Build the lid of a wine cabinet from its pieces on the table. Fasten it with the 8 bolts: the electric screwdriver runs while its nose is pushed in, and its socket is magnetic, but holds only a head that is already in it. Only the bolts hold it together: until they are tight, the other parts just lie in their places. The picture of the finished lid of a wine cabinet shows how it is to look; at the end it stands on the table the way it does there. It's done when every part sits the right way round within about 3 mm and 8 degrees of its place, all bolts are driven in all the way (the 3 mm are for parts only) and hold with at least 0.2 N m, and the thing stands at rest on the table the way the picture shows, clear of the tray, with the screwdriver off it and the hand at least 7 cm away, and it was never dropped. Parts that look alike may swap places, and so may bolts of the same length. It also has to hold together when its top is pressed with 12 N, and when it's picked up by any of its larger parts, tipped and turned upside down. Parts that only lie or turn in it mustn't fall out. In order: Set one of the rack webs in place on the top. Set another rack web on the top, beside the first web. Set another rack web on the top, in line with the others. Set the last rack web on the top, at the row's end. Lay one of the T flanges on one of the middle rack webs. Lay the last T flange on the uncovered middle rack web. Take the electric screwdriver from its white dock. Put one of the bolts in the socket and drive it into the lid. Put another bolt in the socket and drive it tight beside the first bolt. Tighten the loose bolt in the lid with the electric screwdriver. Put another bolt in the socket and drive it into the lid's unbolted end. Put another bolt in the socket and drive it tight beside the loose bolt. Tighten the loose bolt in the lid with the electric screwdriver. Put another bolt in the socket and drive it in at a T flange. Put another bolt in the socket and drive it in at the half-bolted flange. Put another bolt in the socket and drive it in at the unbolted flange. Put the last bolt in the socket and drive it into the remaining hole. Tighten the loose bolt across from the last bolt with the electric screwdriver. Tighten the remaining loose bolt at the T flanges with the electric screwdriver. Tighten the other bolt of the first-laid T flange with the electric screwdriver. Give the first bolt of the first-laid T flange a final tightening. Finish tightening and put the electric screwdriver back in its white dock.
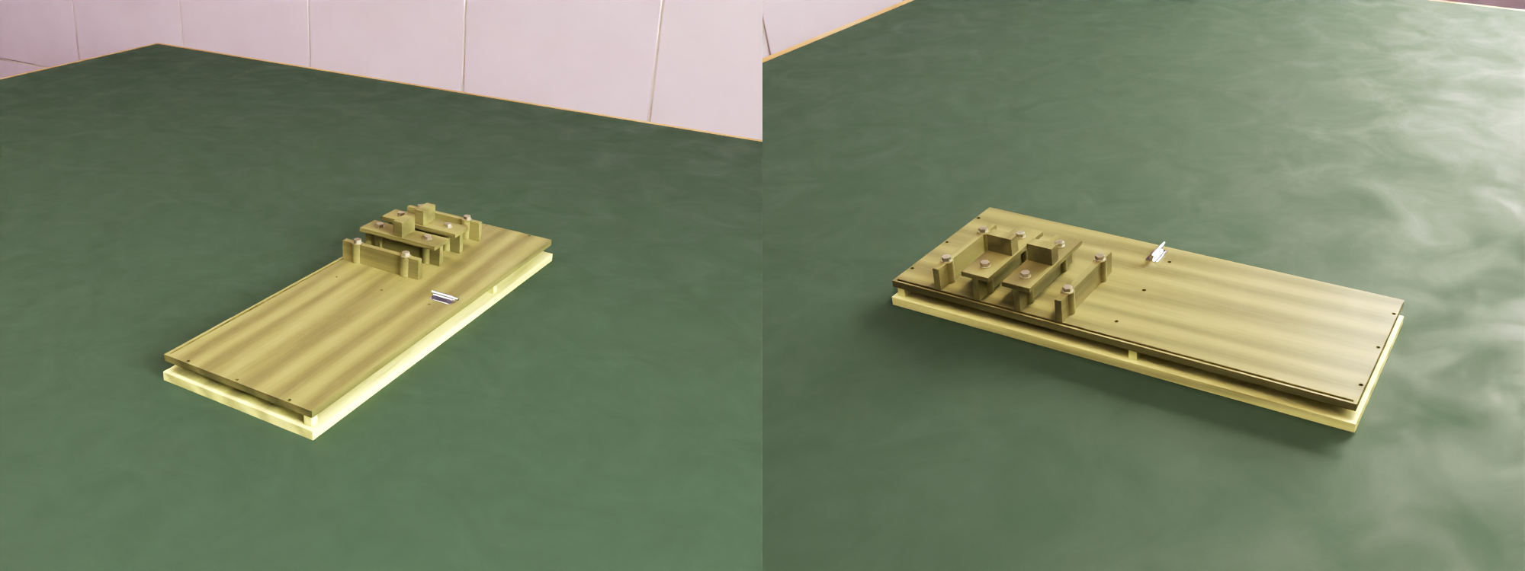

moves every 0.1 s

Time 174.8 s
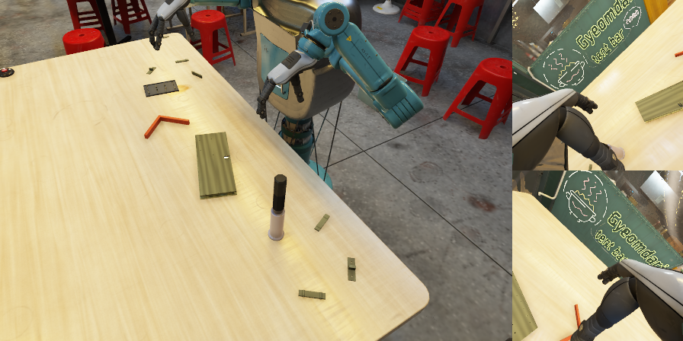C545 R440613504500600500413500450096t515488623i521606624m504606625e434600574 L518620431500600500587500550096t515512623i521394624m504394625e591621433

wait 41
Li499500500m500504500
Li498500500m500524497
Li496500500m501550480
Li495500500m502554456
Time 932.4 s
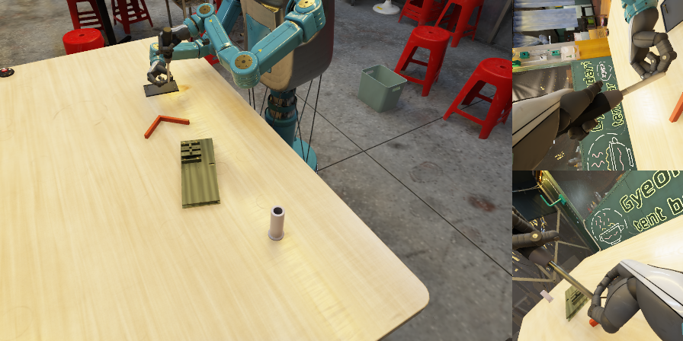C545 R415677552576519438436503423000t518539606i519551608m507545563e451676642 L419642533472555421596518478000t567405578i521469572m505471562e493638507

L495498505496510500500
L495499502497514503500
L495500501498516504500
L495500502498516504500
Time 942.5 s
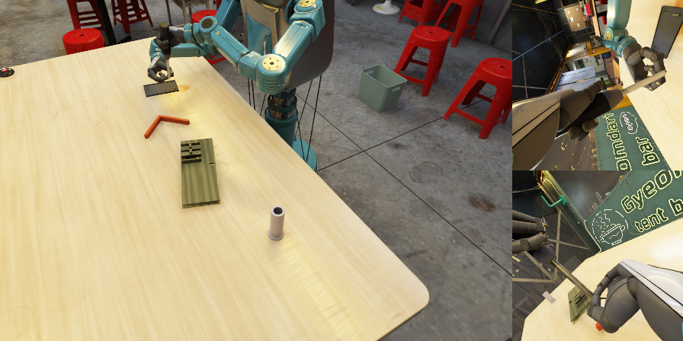C545 R417672550576519438436503423000t518539606i519551608m507545563e451676643 L412635534424543452560522424000t568405578i521469572m505471562e514630487

L504502497502483497500
R500499500 L505502497503482497500
L505503497503482497500
L505502498503483497500e482502513
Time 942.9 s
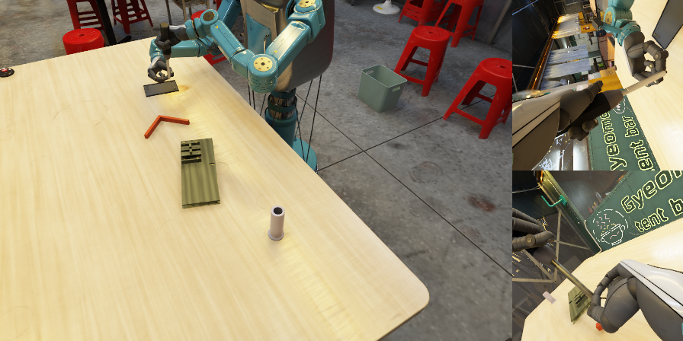C545 R416672550576519438436503423000t518539606i519551609m507545563e451676643 L414636532439549438578521441000t568405578i521469572m505471562e507633492

L504502498502483497500
Rt500504498 L504502498502483496500
L505502498502482496500
L505502498503482497500
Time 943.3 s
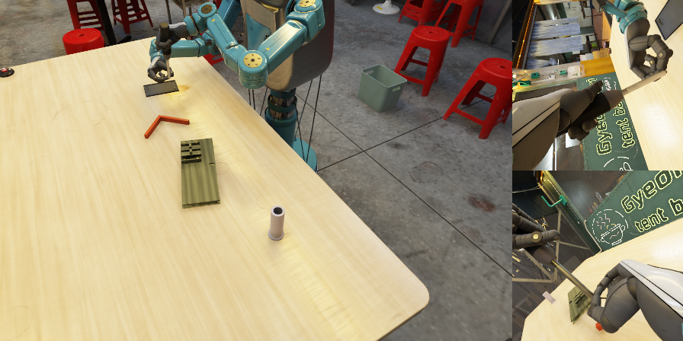C545 R416672550576519438436503423000t518539606i519551609m507545563e451676643 L417637530458554427590518461000t568405578i521469572m505471562e500633498

R500500500 L505502499502483497500
L505502500502483496500
L505501500502482496500
L505501500502482497500
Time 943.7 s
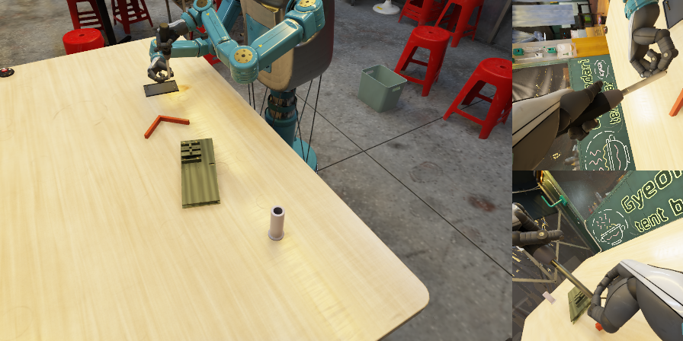C545 R416672550576519438436503423000t518539606i519551609m507545563e451676643 L420638530479558422598514485000t568405578i521469572m505471562e492632505

L505500500502487498500
hold
L501500500500498500500
Ri501495497
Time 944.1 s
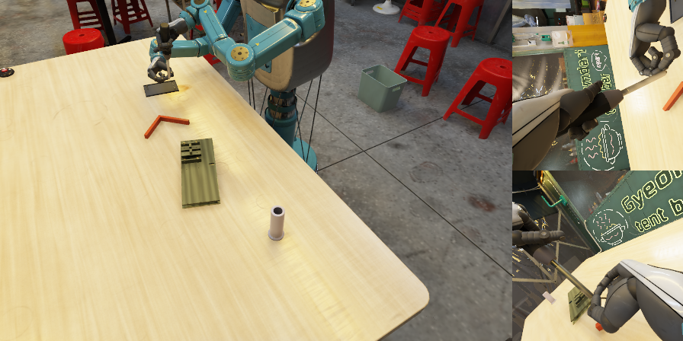C545 R416672550576519438436503423000t518539606i519551609m507545563e451676643 L421638530486560421599513493000t568405578i521469572m505471562e490632508

R501499500
hold
hold
R500500500
hold
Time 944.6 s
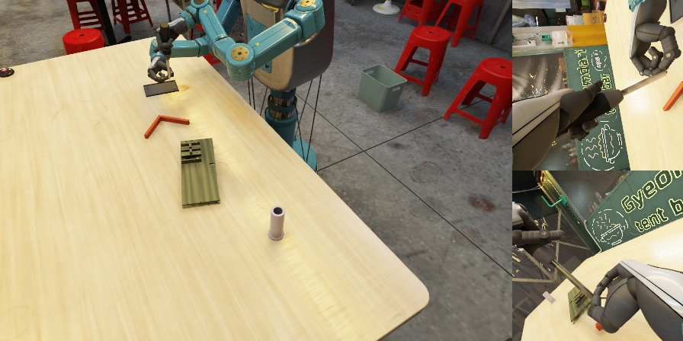C545 R416672550576519438436503423000t518539606i519551609m507545563e451676643 L421638530486560421599513493000t568405578i521469572m505471562e489632508

L500499500
L500497500
L500495500
L501495499
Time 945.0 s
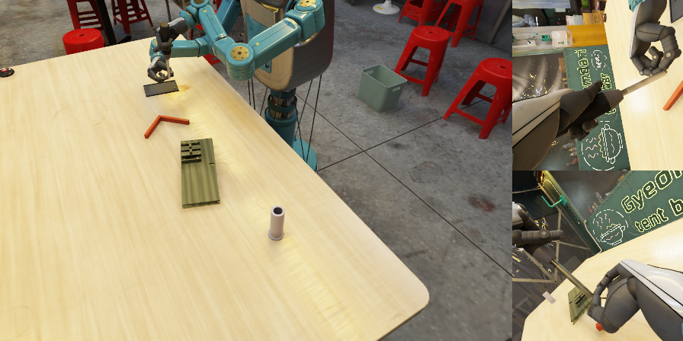C545 R416672550576519438436503423000t518539606i519551608m507545563e451676643 L421637530487559421599513493000t568405578i521469572m505471562e489632508

L501495499
L501496500
hold
hold
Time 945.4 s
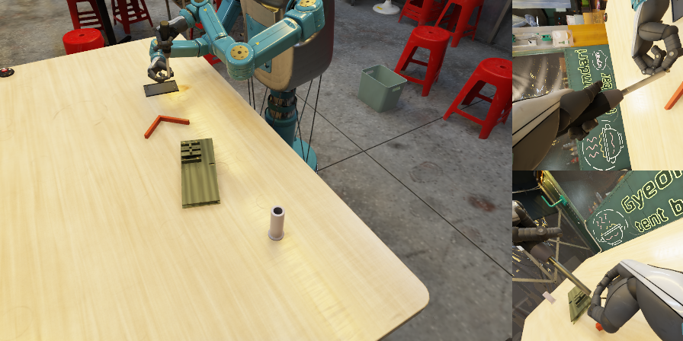C545 R416672550576519438436503423000t518539606i519551608m507545563e451676643 L422636529486559421599513493000t568405578i521469572m505471562e489631508

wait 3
L500499500
hold
Ri501495496
hold
hold
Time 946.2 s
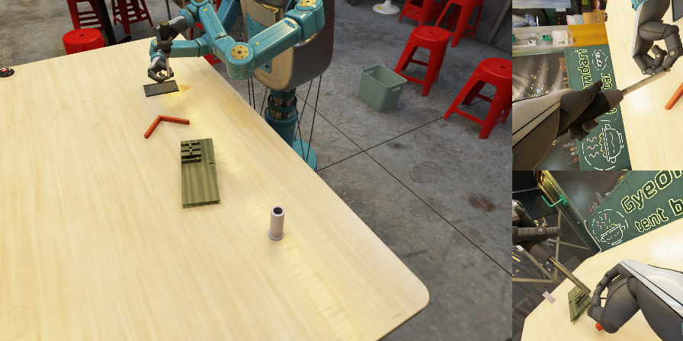C545 R416672550576519438436503423000t518539606i520551608m507545563e451676643 L422636529486559421599513493000t568405578i521469572m505471562e489631508

L503500498503499502500
L507500495505499505500e509503490
L511502492507500508500
L512504491508500509500
